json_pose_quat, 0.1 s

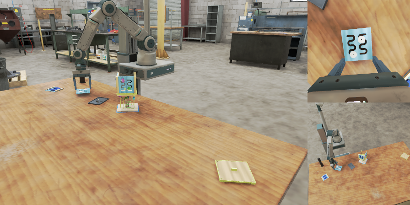R -73 -490 789, 15 -9 -98, -53 -85 0, 85. Base. Camera 1284 -1251 1231, -63 69 -35, 74 68 0
{"arm": {"position": [-0.073, -0.490, 0.789], "rotation": [0.023, 0.958, -0.275, 0.083], "gripper": 0.085}, "base": [0.000, 0.000, 0.000]}

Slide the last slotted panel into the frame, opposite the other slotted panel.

{"arm": {"position": [-0.055, -0.485, 0.809], "rotation": [0.016, 0.958, -0.280, 0.066], "gripper": 0.082}}
